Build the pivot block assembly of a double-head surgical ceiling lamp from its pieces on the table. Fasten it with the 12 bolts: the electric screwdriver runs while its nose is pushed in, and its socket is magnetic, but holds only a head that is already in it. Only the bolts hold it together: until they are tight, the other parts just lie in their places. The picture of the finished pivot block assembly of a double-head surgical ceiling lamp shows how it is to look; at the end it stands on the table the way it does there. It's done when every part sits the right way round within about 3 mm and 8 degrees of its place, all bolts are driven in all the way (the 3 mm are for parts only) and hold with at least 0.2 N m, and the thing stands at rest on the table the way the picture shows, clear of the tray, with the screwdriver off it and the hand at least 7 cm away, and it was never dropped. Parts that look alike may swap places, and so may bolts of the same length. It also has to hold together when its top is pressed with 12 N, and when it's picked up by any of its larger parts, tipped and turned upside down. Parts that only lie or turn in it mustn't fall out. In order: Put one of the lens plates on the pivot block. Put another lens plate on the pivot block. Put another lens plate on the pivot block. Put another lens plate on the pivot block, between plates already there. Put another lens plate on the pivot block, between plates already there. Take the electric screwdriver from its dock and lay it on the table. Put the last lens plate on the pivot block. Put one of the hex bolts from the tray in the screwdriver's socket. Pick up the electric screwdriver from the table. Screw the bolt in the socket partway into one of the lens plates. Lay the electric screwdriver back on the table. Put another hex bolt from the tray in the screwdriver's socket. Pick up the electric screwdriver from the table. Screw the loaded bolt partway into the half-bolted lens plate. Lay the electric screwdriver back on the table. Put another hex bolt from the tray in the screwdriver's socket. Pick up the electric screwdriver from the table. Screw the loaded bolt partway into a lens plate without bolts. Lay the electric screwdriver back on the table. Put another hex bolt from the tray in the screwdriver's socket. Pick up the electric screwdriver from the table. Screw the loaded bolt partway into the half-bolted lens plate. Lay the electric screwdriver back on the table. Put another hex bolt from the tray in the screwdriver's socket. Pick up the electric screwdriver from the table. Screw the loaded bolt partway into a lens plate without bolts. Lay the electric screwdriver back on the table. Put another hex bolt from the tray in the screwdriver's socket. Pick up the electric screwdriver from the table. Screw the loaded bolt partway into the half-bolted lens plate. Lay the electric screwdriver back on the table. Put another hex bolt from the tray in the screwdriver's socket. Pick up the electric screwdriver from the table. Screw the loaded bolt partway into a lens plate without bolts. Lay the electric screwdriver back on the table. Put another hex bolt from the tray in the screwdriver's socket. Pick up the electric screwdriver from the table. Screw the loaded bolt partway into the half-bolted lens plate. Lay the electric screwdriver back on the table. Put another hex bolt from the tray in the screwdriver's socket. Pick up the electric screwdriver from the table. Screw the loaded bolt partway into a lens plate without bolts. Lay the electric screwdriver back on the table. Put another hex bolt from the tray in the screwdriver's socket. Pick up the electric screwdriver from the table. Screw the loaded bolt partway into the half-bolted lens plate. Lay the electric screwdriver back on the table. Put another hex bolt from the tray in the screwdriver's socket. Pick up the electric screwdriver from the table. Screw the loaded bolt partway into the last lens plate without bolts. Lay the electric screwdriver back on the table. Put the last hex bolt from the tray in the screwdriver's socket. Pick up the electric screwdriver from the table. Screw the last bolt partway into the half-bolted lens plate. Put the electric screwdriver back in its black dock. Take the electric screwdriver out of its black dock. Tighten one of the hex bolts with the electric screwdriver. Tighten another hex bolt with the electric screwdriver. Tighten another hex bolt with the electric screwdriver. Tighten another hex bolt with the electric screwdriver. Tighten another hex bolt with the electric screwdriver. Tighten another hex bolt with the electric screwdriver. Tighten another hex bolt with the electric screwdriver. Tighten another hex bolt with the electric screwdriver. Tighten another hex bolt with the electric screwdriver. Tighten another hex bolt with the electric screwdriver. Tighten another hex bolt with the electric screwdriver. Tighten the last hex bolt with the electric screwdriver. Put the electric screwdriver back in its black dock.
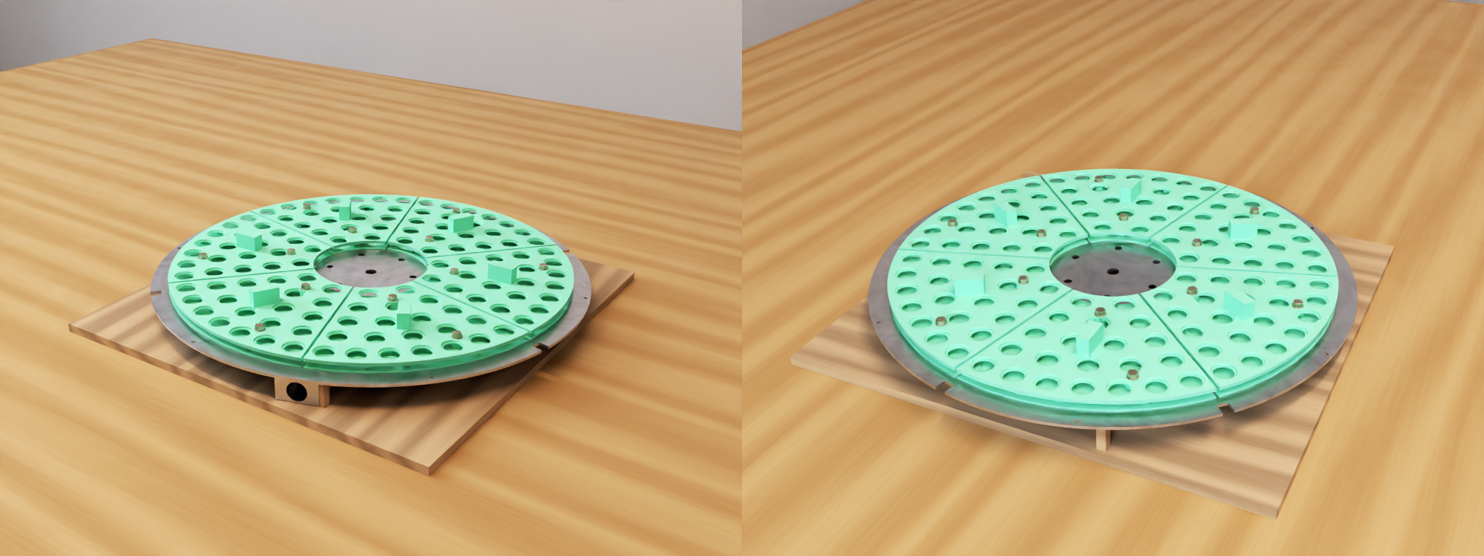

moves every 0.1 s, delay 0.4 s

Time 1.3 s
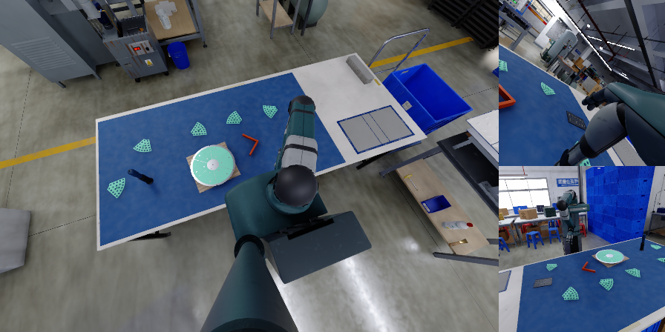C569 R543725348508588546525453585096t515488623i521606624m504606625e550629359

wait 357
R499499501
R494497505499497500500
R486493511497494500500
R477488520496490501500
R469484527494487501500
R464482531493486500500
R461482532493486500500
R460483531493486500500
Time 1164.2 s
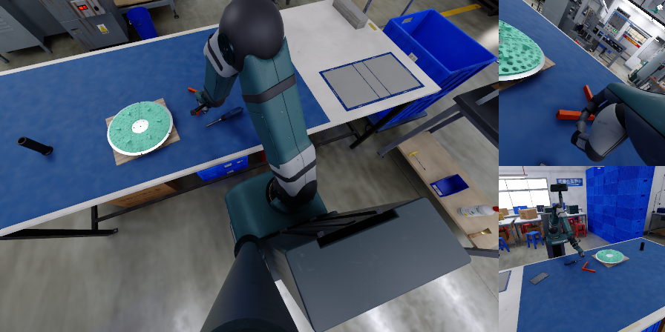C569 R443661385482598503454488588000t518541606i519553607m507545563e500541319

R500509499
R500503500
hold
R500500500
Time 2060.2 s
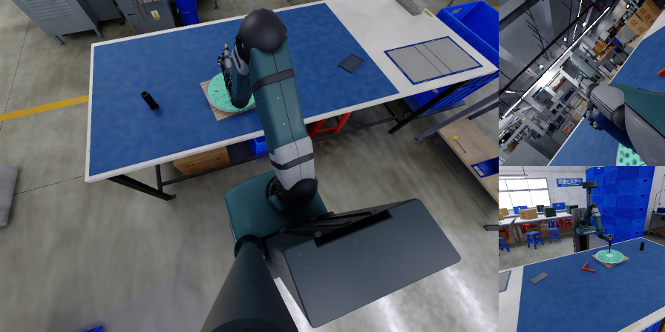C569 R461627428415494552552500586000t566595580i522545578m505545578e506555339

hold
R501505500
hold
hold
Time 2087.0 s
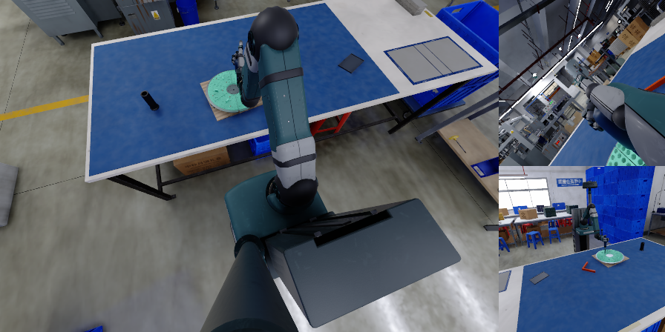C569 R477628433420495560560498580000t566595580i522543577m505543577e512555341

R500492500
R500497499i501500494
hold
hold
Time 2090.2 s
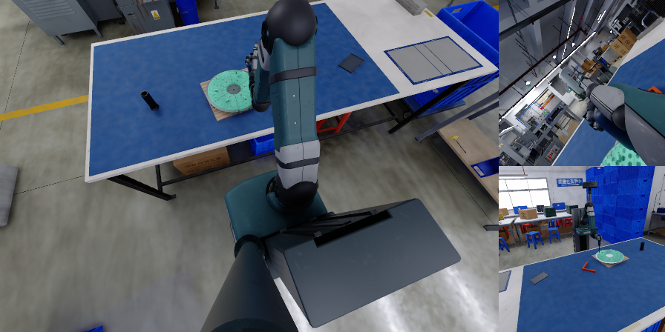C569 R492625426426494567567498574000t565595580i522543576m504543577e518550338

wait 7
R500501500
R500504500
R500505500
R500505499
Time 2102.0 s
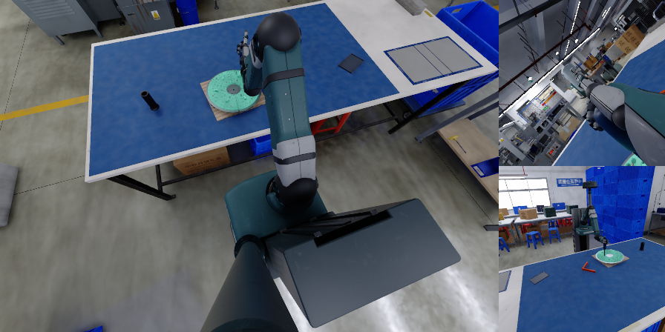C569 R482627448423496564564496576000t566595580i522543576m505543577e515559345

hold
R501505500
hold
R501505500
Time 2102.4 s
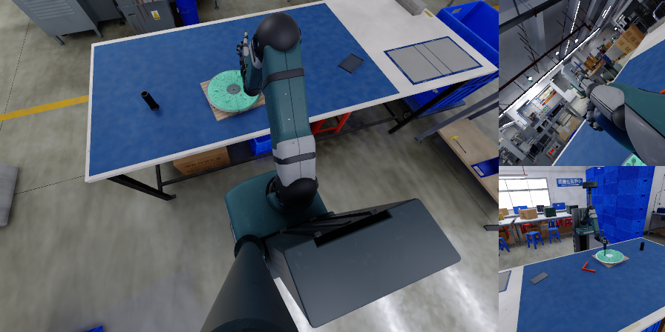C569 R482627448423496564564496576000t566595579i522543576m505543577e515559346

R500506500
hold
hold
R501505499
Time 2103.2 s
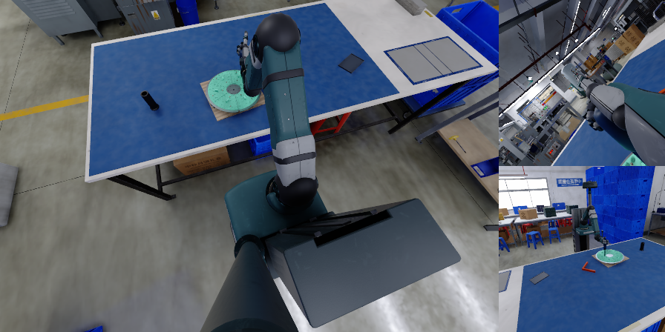C569 R482628448423496564564496576000t566595579i522543576m505543577e515560346

hold
R501506500
R501506500
hold
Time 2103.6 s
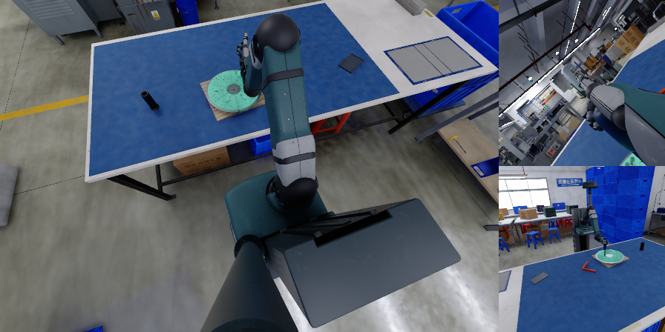C569 R482628448423496564564496576000t566595579i522543576m505543577e515560346

hold
R501506500
Ri500500494
hold
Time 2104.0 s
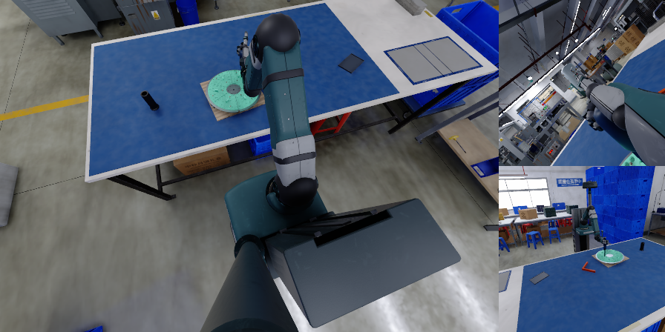C569 R482628448423497564564496576000t566595579i522543576m505542577e514560346

R502507500
hold
hold
hold
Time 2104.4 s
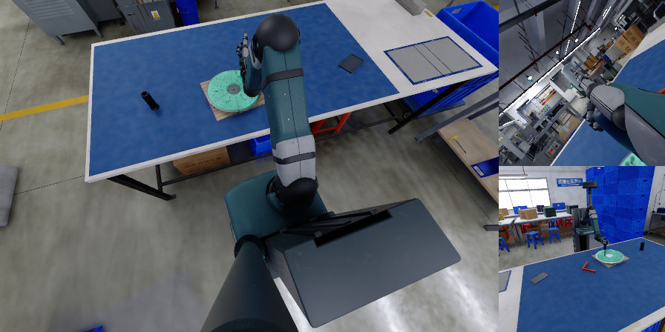C569 R482628448423497564564496577000t566595579i522543576m505542577e514560346

hold
hold
R501505500
R501501499
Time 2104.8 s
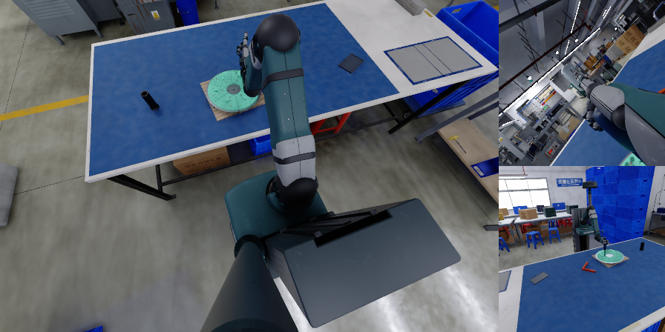C569 R482628448423497564564496576000t566595579i522543576m505542577e514560346

R501496499
R501493499
R500492500
R500492500
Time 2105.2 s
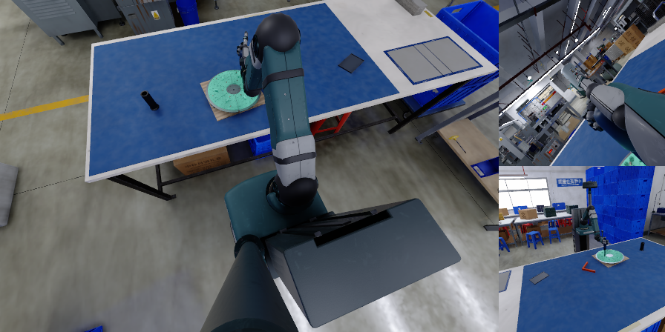C569 R482628448423497564564496576000t566595579i522543576m505542577e515560346

hold
hold
hold
hold
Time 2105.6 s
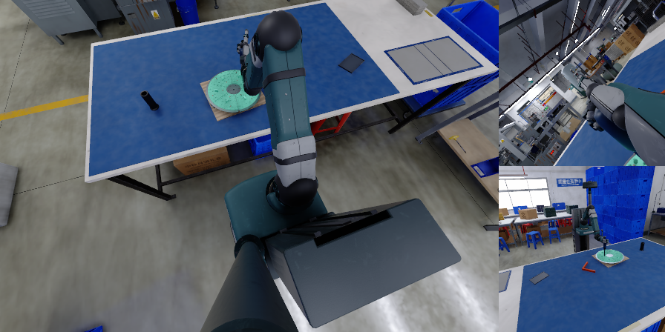C569 R482625447423495564564497576000t565595579i522543576m505542577e515558344

hold
R500496500
R501491500
R506489504500501499500
R513493510500503499500
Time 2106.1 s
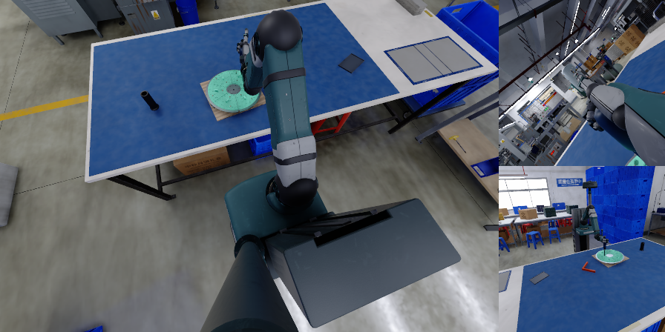C569 R482625447423495564564496576000t565595579i522543576m505542577e515558344

R520497516500504499500
R525498519500505500500
R524500518499504500500
R520503514499504499500
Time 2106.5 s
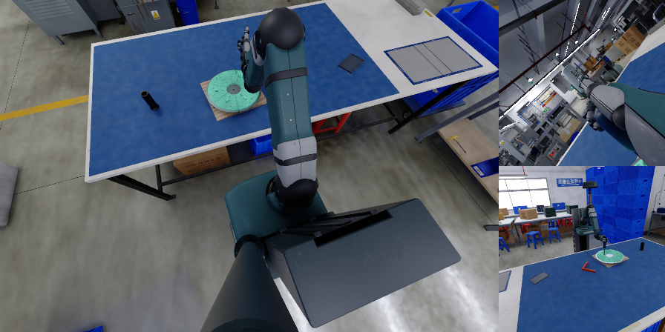C569 R484622449424496565565496576000t565595579i522543576m505542577e516556343

R514505509
R508508504
R503507501
hold
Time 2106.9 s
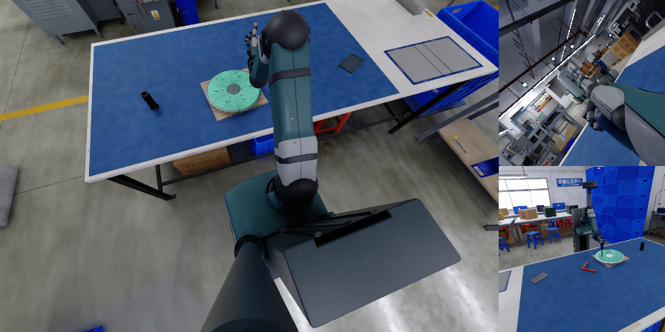C569 R493622456428495569569496572000t565595579i522543576m505542577e519558345

R501500500500500500500
hold
hold
hold
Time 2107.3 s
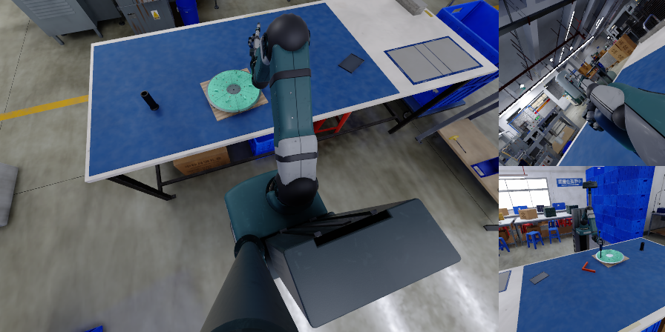C569 R496625458429496571571496571000t565595579i522543576m505542577e520561347

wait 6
R500502500
R500504500
R500506500
R500507499
R500508499
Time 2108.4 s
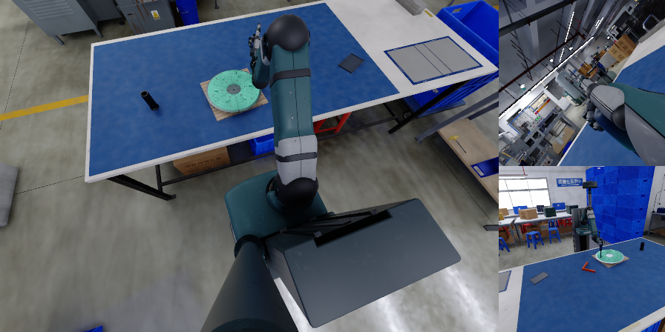C569 R496625458429495571571496571000t565595579i522543576m505542577e520561348

R500506500
hold
R500505500
R501506500
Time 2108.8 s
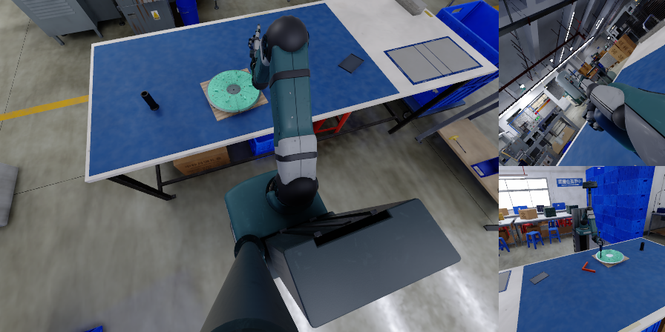C569 R496626458429496571571495571000t566595580i522543576m505542577e520562349

hold
hold
R500505499
R500506500
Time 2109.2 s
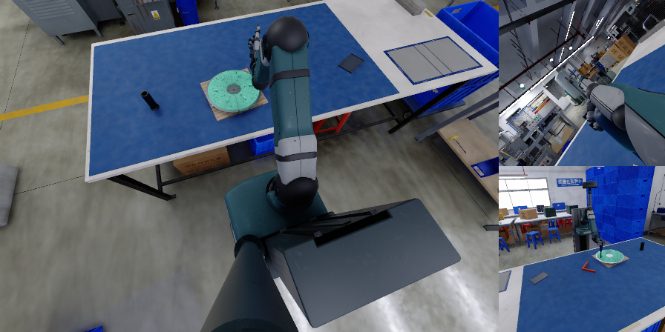C569 R496627458429496571571496571000t566595579i522543576m505542577e520562349

hold
hold
R501505499
R501506499
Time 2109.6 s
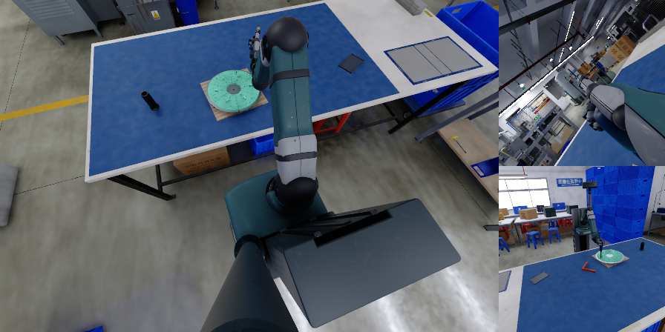C569 R496627458429496571571496571000t566595579i522543576m505542577e520562349

hold
hold
R500506500
hold
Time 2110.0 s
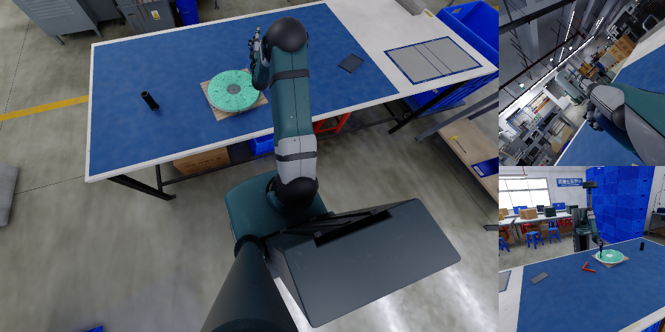C569 R496627458429497571571496571000t566595579i522543576m505542577e520563349

hold
hold
R501506500
hold
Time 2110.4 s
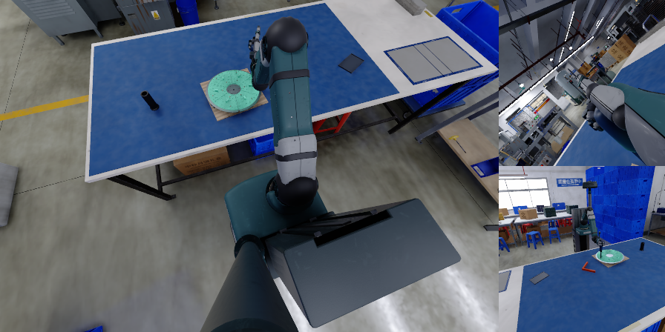C569 R496628458429497571571495571000t566595579i522543576m505542577e520563349

hold
hold
R500506500
hold
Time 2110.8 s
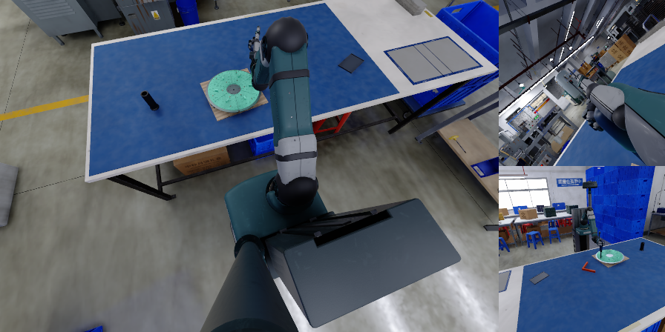C569 R496628458429497571571495571000t566595579i522543576m505542577e520563349

R503507500i500500494
hold
hold
hold
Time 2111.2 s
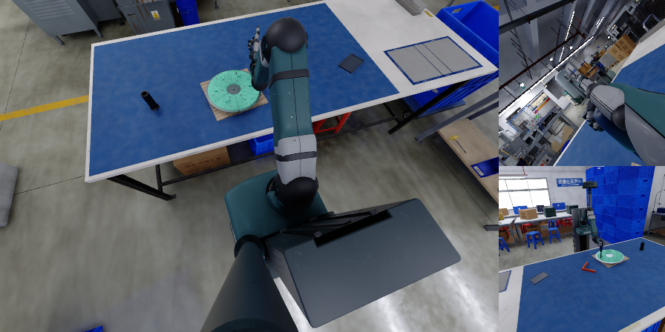C569 R495628458429497570570495571000t566595580i522542576m505542577e520563349

hold
hold
hold
R500505500
